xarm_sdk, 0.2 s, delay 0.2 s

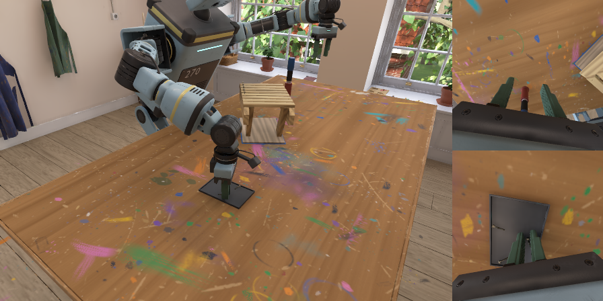R 581 -445 15, 1 0 -100, 42 -91 0, 12. L 521 400 281, 0 -1 -100, -49 -87 0, 52. Base. Camera 974 -1011 563, -50 71 -50, 81 58 2
right.set_servo_cartesian([580.6, -445.2, 15.0, 180.0, -0.4, 24.5])
right.set_gripper_position(94)
left.set_servo_cartesian([520.9, 399.6, 281.3, 179.8, -0.4, -29.6])
left.set_gripper_position(402)
base.move(0.0, 0.0, 0.0)

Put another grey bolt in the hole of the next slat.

right.set_gripper_position(2)
left.set_servo_cartesian([520.9, 399.7, 281.1, 179.7, -0.4, -29.6])
base.move(-0.1, 0.0, 0.0)
